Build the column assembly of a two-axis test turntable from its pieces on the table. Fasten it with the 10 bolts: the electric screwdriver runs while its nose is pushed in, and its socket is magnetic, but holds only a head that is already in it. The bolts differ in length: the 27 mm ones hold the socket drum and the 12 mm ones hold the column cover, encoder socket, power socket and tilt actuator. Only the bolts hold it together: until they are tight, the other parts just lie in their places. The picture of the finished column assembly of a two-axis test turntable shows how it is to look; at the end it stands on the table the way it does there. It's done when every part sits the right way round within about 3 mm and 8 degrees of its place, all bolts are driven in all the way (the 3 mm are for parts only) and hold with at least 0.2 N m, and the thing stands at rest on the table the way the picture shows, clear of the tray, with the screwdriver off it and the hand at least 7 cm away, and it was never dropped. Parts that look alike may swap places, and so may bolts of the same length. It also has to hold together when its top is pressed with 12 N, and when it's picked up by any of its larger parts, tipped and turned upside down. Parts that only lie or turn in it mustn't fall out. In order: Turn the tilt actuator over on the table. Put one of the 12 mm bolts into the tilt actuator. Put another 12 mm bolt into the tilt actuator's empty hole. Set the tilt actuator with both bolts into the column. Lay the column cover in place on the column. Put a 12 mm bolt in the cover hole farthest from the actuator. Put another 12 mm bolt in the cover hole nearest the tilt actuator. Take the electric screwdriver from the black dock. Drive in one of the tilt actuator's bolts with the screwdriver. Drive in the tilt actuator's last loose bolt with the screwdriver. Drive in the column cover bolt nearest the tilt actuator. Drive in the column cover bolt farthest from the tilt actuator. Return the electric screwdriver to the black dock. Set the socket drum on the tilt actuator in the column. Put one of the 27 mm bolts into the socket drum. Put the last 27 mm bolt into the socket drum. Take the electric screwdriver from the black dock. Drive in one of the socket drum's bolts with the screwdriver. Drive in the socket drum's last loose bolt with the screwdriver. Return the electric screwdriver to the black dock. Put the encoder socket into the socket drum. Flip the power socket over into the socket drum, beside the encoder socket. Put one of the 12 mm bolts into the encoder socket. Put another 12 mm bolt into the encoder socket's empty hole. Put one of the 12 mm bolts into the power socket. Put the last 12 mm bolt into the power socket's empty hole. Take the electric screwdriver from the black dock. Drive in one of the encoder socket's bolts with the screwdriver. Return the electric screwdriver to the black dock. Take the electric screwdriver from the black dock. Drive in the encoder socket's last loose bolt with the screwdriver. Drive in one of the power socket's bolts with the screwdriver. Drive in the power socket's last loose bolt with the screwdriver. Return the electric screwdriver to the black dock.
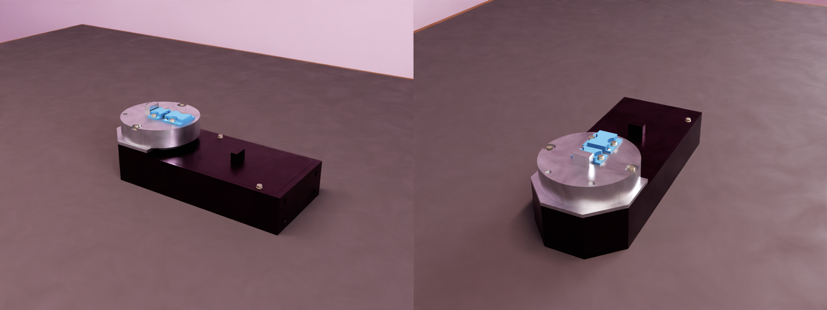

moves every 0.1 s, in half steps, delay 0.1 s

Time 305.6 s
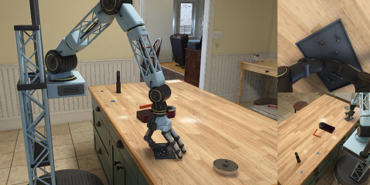C515 R526648535500600500589500455000t500488658i530614665m500510660r470615664e476479564

R500490500
R500490500
R500490500
hold
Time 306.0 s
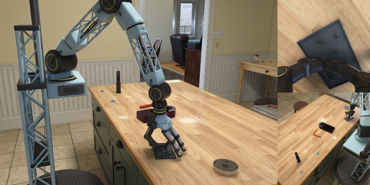C515 R526646535500600500589500455000t500488658i530613666m500510660r470613666e475477564

hold
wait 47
R499498503498500501500
R498494504498502501500
R497490511497504502500
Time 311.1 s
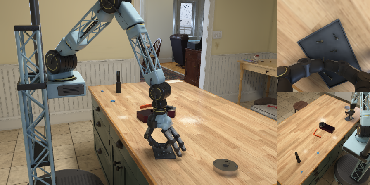C515 R526645535500600500589500455000t500488658i530613666m500510660r470613666e475477565

R494486525495512503500
R495484545491520508500
R489482563486528511500e530482594
R490482575482534513500e530484602
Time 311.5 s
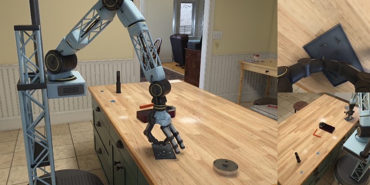C515 R525643540497600496585500448000t500488658i530613666m500510660r470613666e478474574

R487486578483538515500e528492598
R489488582483540518500e527500589
R487492586483542522500
R486490588483544522500e532516593
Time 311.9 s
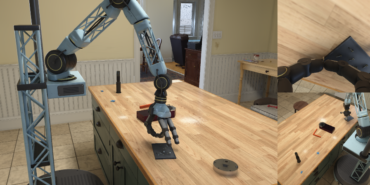C515 R522640555485598487568501427000t500488658i530613666m500510660r470613666e483471593

R486492591486544523500
R486490591487544525500
R487490590491544527500
R487492590492542526500
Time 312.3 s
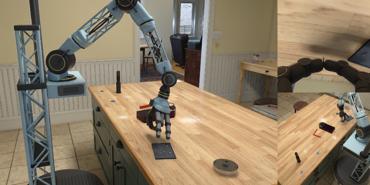C515 R519637574466593485541500409000t500488658i530613666m500510660r470613666e488475611

R487492586495542526500
R487492581497542525500e522530510
R486492577500540526500m500498499
R482492574501540525500
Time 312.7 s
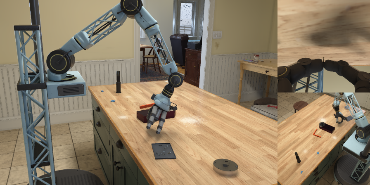C515 R516635592447584494511500401000t500488658i530613666m500510660r470613666e493480619

R485494578503540524500
R486494577506540525500
R486494572508540524500t500502498
R486494572508540524500
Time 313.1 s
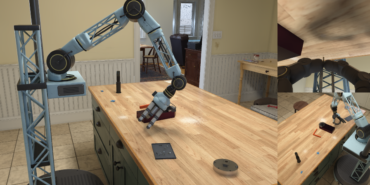C515 R512633608434574511483500401000t500488658i530613666m500510660r470613666e497486620

R486494572509538523500e514522477
R488496571511538521500
R488494568512538519500
R488494568513538518500
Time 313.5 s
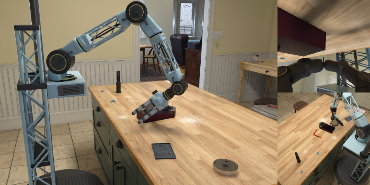C515 R509632624429562534457500410000t500488658i530613666m500510660r470613666e499490617

R487494567513538518500
R487496562515536517500
R488498557513530513500
R491500546511526510500
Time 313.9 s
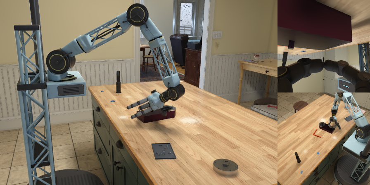C515 R507630639434550556435500424000t500488658i530613666m500510660r470613666e501493613

R493504530509518506500
R497506518505510504500
R499504510504506502500
hold
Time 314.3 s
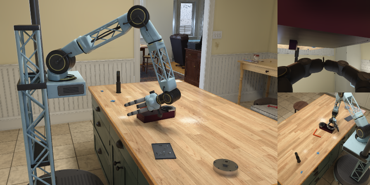C515 R505631646439544566426500433000t500488658i530613666m500510660r470613666e502495611

R499500498
hold
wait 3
Rt500502499
hold
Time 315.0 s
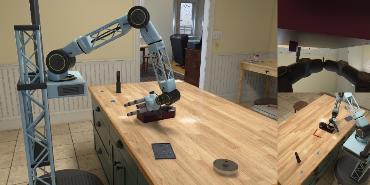C515 R505631646440543568425500434000t500488658i530613666m500510660r470613666e502495610

hold
hold
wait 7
R500502500
R498506501
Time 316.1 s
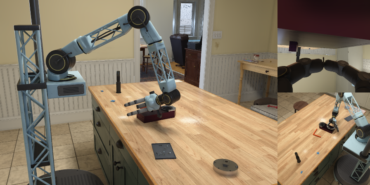C515 R505631646440543568425500434000t500488658i530613666m500510660r470613666e502495610

R499510503
R499514503
R499516503
R498514501
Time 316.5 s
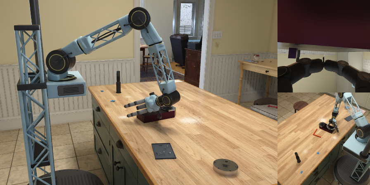C515 R505633647440543568425500434000t500488658i530613666m500510660r470613666e503497610

R498510501
R500506500
R500504500
hold
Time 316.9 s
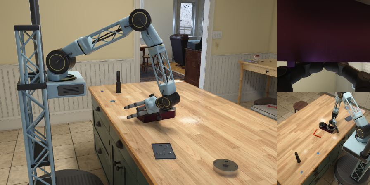C515 R505635647440542568425500434000t500488658i530613666m500510660r470613666e504499610

R500502500
R500502500
R500502500
hold
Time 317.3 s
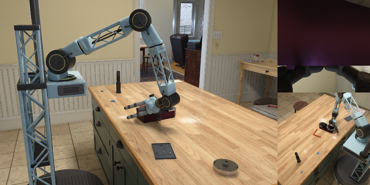C515 R505636647440543568425500434000t500488658i530613666m500510660r470613666e504499610

hold
R498502501
R497502502
hold
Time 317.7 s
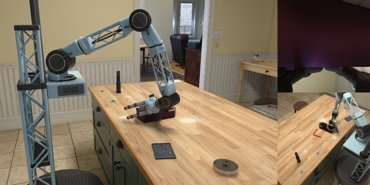C515 R505636647440543568425500434000t500488658i530613666m500510660r470613666e504499610

R500502500
R501502497
hold
hold
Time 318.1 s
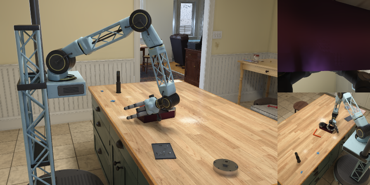C515 R505637647440543568425500434000t500488658i530613666m500510660r470613666e504500610

hold
hold
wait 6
R500498500
R500494500i500501499r500501500
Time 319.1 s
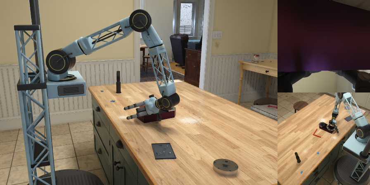C515 R505636647440543568425500434000t500488658i530613666m500510660r470613666e504500610

R500490500r500502499
R500486500i500502499r500502499
R500486500i500502499r500502499
R500488500i500502499
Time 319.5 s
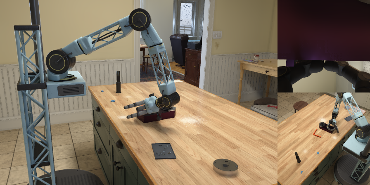C515 R505635647440543568425500434000t500488658i530614665m500510660r470614665e503498610

R500492500i500501499r500501499
Rr500502498
Ri500501499
Rr500501499
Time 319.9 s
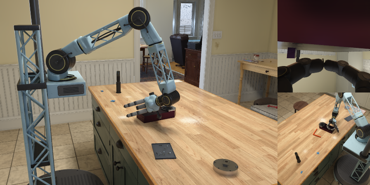C515 R505633647440543568425500434000t500488658i530616664m500510660r470616664e503496610

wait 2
Rt500503498m500496498
Rt500505497i500495504m500494497r500494504
Ri500492506m500493497r500492506
Rr500492505
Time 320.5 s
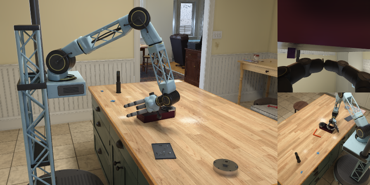C515 R505633647440543568425500434000t500488658i530615665m500510660r470615665e503497610

Ri500492505r500492505
Ri500493504r500492505
Ri500494504r500492505
Ri500493504r500492505
